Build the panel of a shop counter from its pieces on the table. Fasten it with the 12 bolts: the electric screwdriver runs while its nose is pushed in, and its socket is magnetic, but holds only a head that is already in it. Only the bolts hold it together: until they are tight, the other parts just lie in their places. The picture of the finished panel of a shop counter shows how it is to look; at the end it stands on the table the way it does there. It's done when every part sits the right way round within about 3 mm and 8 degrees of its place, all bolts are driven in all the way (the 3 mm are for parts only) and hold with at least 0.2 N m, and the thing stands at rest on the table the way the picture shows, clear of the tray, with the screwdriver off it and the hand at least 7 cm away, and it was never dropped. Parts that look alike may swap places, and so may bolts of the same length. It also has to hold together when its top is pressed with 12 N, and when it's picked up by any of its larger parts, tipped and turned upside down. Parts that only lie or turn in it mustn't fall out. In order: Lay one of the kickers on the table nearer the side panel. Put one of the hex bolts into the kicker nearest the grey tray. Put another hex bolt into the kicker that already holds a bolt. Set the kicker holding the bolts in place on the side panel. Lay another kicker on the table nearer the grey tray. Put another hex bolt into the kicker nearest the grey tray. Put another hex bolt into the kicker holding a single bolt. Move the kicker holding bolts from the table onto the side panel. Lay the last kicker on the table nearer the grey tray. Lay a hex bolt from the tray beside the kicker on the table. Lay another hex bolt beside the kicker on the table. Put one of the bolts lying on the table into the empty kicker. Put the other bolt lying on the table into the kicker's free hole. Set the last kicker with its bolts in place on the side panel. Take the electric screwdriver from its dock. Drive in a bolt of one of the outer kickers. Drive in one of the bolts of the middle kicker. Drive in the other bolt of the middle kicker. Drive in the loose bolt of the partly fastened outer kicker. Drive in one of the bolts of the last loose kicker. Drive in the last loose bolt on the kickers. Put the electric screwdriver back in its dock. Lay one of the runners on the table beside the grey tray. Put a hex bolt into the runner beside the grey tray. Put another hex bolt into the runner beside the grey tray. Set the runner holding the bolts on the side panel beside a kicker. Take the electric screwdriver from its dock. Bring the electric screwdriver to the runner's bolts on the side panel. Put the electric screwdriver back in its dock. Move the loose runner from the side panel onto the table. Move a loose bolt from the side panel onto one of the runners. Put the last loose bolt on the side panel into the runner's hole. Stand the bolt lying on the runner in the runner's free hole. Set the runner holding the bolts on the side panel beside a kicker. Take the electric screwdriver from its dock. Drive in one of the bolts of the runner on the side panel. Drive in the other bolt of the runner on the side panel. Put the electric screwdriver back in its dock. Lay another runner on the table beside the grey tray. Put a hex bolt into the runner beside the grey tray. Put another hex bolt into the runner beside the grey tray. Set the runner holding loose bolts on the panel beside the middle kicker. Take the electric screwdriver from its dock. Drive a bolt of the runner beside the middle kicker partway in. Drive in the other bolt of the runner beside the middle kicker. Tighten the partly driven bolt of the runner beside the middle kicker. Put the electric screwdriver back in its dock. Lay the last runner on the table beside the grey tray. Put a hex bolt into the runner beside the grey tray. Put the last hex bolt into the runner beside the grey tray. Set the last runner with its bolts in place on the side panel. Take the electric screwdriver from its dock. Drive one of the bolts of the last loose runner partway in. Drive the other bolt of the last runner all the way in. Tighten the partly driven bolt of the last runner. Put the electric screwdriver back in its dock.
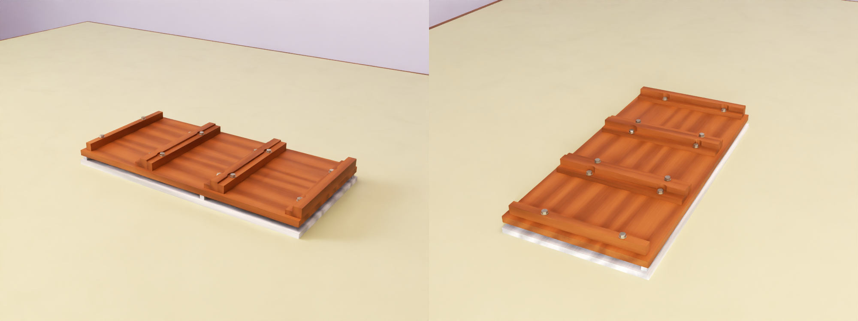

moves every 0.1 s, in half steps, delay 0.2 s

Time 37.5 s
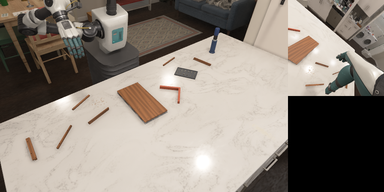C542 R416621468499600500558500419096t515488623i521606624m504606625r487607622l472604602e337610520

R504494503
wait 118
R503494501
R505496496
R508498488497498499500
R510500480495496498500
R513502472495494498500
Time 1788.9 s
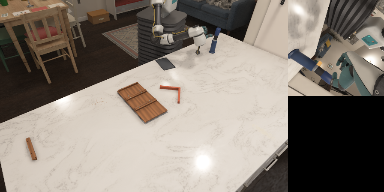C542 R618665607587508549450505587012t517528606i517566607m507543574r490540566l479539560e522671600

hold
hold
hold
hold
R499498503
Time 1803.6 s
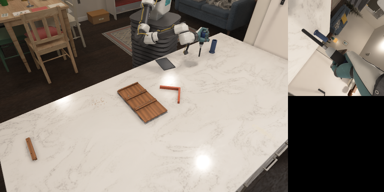C542 R608652563599509495505505600000t535565603i520537572m505536571r491531568l476537553e488658575

B486461500
Rt498510493 B485459500
B485458500
Rr497510478 B485457500
Rt498509494 B484455499
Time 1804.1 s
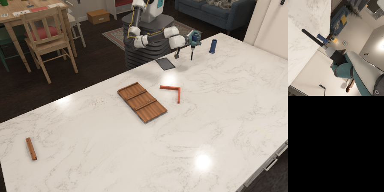C542 R588652548599509495505505600000t535566601i520537572m505536571r491531568l476537553e471658562

B483453499
B482452500
Rr498510478 B483452500
B482451500
B483451500
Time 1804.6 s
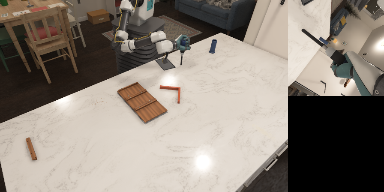C542 R570653533599509495505505600000t535565602i520537572m505536571r491531568l476537553e450658546

B483451500
B482450499
Rt498509495 B482451499
Rl510504515 B483451500
B483453500
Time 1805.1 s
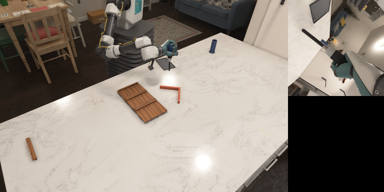C542 R545653515599509494505505600000t535565602i520537572m505536571r491531568l476537553e428658529

B483452500
B483454499
Rt499509493 B484455499
B484456500
B485457500
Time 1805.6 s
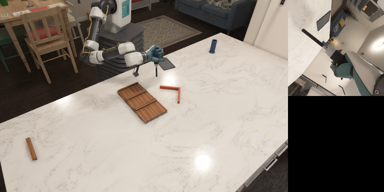C542 R527653500599509494505505600000t535565603i520537572m505536571r491531568l476537553e407658513

Rt498509494i500508479 B485459500
B486462500
Rr499510478 B487463500
B488465500
B488468500
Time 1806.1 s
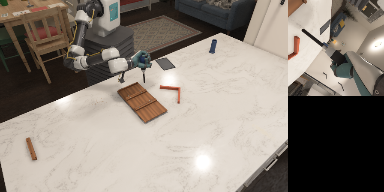C542 R508653487599509494505505600000t536565602i520536572m505535571r491531568l477537553e389658500

Rr498510478 B489470500
B491473499
Rt498509495 B492476499
B492479500
B493482500
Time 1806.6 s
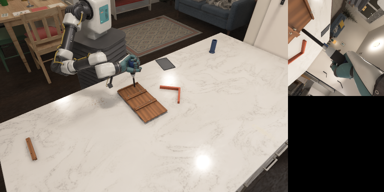C542 R494653475599509494505505600000t536565602i520536572m505535571r491531568l477537553e376658490

B494485500
B496488500
B497491500
B498494500
B499496500
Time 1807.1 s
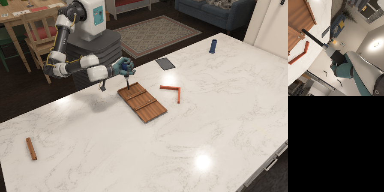C542 R487652471599509494505505600000t536565603i520536572m505535571r491531568l477537553e370658485

hold
hold
hold
Rr497510478l509504515
Rt497510493
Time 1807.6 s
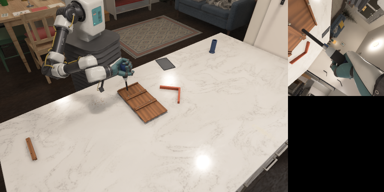C542 R487653470599509494505505600000t536565603i520536572m505535571r491531568l477537553e369658484

hold
hold
hold
Rr498510478
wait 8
Rt498509493
hold
hold
hold
hold
Rt498509495
hold
hold
Rt498509494
hold
hold
hold
hold
hold
Rr499510478
hold
hold
Rr498510478
hold
Rl508504516
hold
hold
hold
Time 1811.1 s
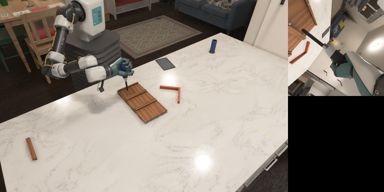C542 R487653470599509494505505600000t536565602i520536572m505535571r491531568l476537554e369658484

hold
Rl508503513
hold
hold
Ri499508479
hold
Rl508502513
Rr497510478
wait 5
Rr498510478l508502512
hold
Ri500508479l508501512
R500498504
R503504505497500504500
R506512508494500505500
R511518510488500508500l507501512
R514520511488500508500
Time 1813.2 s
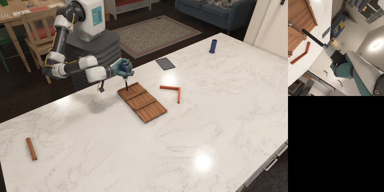C542 R487654470599510494505507600000t536565602i520536572m505535571r491531568l476537555e370660485

R513518509490498507500
R508512507493498503500
R504504505495500503500
hold
Rt497509494l507500511
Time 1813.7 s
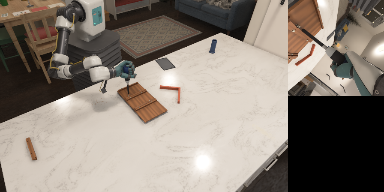C542 R490659472599513494504515599000t536565602i520536572m505535571r491531567l476537555e375664488

hold
hold
hold
hold
hold
hold
Rt498509494
Rr499510478
Rm498508479
hold
hold
hold
Rr498510478
Rl507500510
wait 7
Rr497510479l506499510
hold
Rt498508495
Rm499509479
hold
hold
Rr498510479
hold
hold
hold
hold
hold
Rr499510479
Rl506499509
hold
hold
hold
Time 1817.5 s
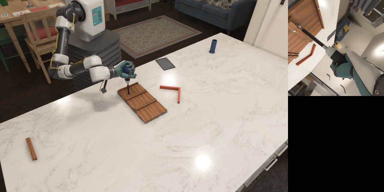C542 R490659472599513494504515599000t536565602i520536572m505535571r491531567l476537554e375664488

hold
hold
Rm499509480
hold
hold
hold
Rr498510479
Rl506500509
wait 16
Rl506500508
hold
hold
hold
hold
R499498503
R499502503
R499508503
R498510505
R498508505
R500504504
R501502502
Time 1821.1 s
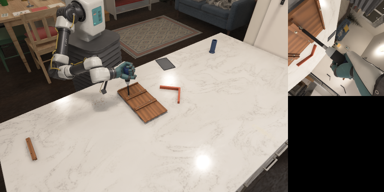C542 R490661472599514494504515599000t536565602i520536572m505535571r491531567l476537554e374665489

R502502504
hold
R499502503
Rt497509494
hold
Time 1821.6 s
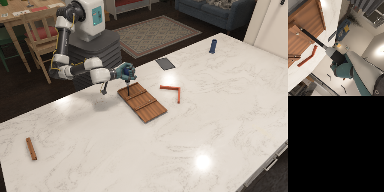C542 R490662472599514494504515599000t536565602i520536572m505535571r491531567l476537554e375665489

Rr498510479
hold
hold
hold
hold
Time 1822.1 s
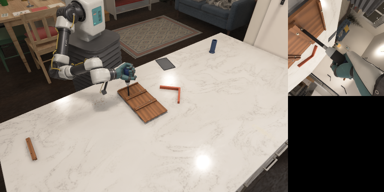C542 R490662472599514494504515599000t536565602i520536572m505535571r491531567l476537554e375665489

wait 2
R499502503t498508495m499509481
R499504503
R501504502
R502504504
R502504504
R502504504
hold
R503504501
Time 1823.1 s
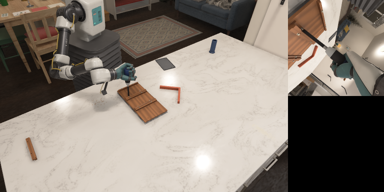C542 R490663472599515494504515599000t536565602i520536572m505535571r491531567l476537555e376666490

Rl506500507
R501504502
hold
R501504502
R501504502
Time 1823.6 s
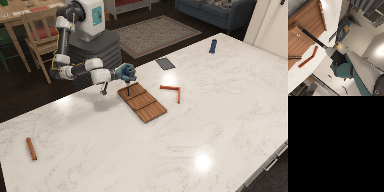C542 R490663472599515494504515599000t536565602i520536572m505535571r491531567l476537555e376666490

R501506502
hold
Rl505500507
hold
hold
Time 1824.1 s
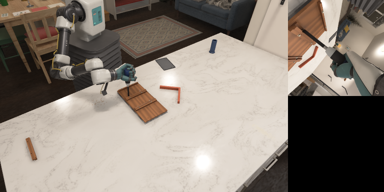C542 R490664472599516494504515599000t536565602i520536572m505535571r491531567l476537555e376666490

hold
hold
hold
hold
hold
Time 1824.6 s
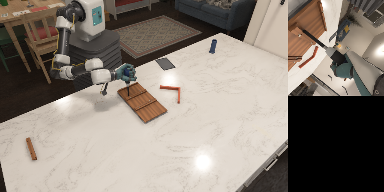C542 R490664472599516494504515599000t536565602i520536572m505535571r491531567l476537555e376666490

Rl506500506
R502504504t498509494
R502506504
hold
hold
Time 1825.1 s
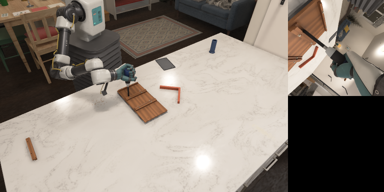C542 R490664472599516494504515599000t536565602i520536572m505535571r491531567l476537555e376666490

R501504502
hold
R501506502
Rr499511479
hold
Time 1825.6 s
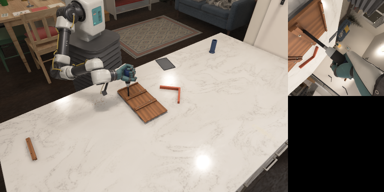C542 R490664472599516494504515599000t536565602i520536572m505535571r491531567l476537554e376666490

hold
hold
hold
hold
hold
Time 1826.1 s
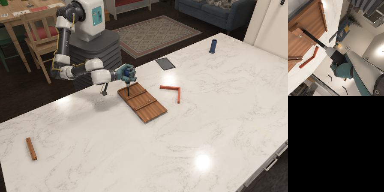C542 R490665472599516494504515599000t536565602i520536572m505535571r491531567l476537554e376666490

hold
Rl505500505
hold
hold
hold
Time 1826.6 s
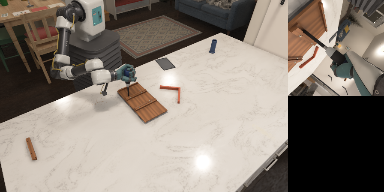C542 R490665472599516494504515599000t536565602i520536572m505535571r491531567l476537554e376666490

hold
hold
R502500504
R503498505499500498500
R505498515490500502500m500509481
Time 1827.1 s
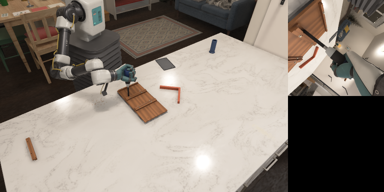C542 R490665472599516494504515599000t536565602i520536572m505535571r491531567l476537554e376666490

R513500532478500506500r498511479
R518506544469498510500
R522512547465500514500t498508495
R524516546463500515500m499509481
R523518544465500514500
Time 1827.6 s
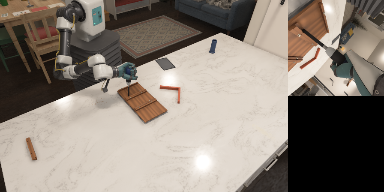C542 R493666478597521492502530595000t536565602i520536572m506535571r491531567l476537554e383672496

R517514536470500512500r498511479
R511502524481500507500
R505494511490500502500l505501504
R503486505
hold
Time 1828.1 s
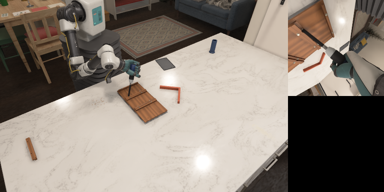C542 R496669485595529486498551586000t536565602i520536572m506535571r491530567l476537555e396680509

R500490504
hold
hold
hold
hold
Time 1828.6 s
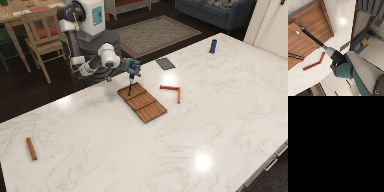C542 R497668485595528485498552585000t536565602i520536572m506535571r491530567l476537555e397680509

Ri501508480
hold
hold
Rr499511480
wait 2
Rr498511480
hold
R501494502l505502503
R500488500m498509482
R502480499504500500500
R506470499508500498500
R514466498515500495500i500508480
R522464496523500492500
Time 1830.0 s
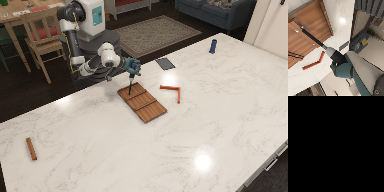C542 R497665485595528486498550587000t536565602i520536572m505535571r491531567l476537555e397678507

R529470495530500488500m499509482
R532476498532500487500
R530486499533502485500
R527494501528502485500
R522498499523502487500
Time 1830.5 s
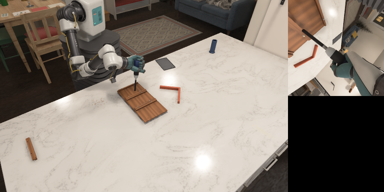C542 R505659484598519492503525597000t536565602i520536572m505535571r491531567l476537555e399675502

R516500501515500491500
R508500503508500494500
R502498504
R499496503m500509482
Rr499511481
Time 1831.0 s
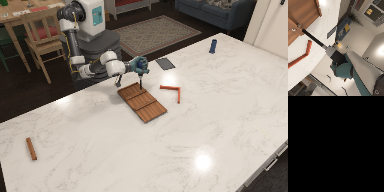C542 R508659483599514493505515599000t536565602i520536572m505535571r491531567l476537555e398676503

hold
Rl504501502
Rr498511481
hold
hold
hold
hold
hold
Rm499509482
hold
hold
hold
hold
hold
hold
hold
Rt497509494
Rl504501501
hold
hold
hold
hold
hold
Rt498508495
Rl504502501
hold
Rr499511482
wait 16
Rl504501500
Rr498511482
hold
Rm499510482
hold
hold
Rl504502500
hold
hold
Ri501509480
hold
hold
hold
hold
hold
Rr499511482
hold
hold
hold
hold
hold
hold
hold
hold
R499496503
R496500502
R494504501
R490510502
R490510502
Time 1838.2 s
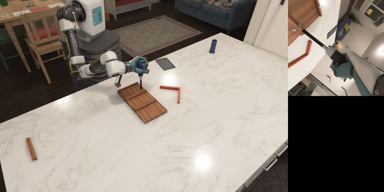C542 R508660483599514493505515599000t536565602i520536572m505535571r491531567l476537554e398676502

R492506502
R496502502
R499500503
R500502504
Rr498511482
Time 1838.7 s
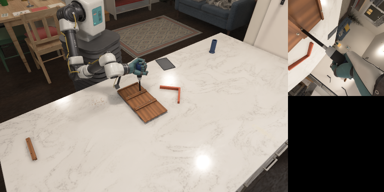C542 R506662483599514493505515599000t536565602i520536572m505535571r491531567l476537554e396676502

R499504503
hold
R499502503
hold
Rl505502500
hold
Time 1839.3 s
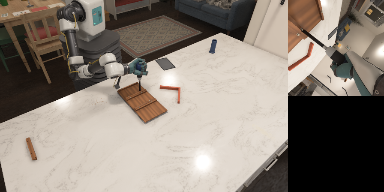C542 R506662483599514493505516599000t536565602i520536572m505535571r491531567l476537554e396676503

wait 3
R499502503
R499504503r499511482
R501506502
R502506504
R504504503
R504504503
